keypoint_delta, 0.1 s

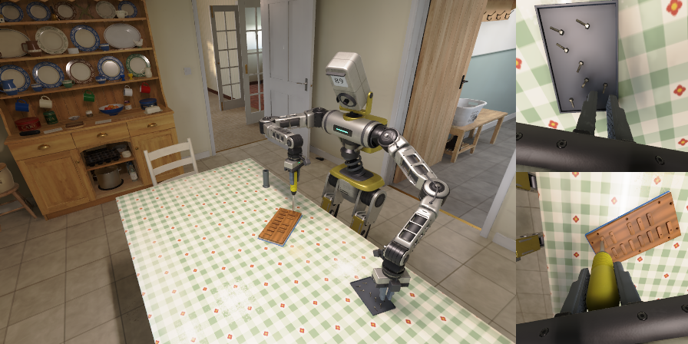R 149 701 1208, 0 100 0, -66 0 -75, 32. L 423 899 686, 0 100 1, 100 0 0, 15. Base. Camera 936, -2 47 88, 100 5 0

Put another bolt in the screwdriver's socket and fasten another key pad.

R500499500479500476522500524 L500500500500500500500500500 B500500500
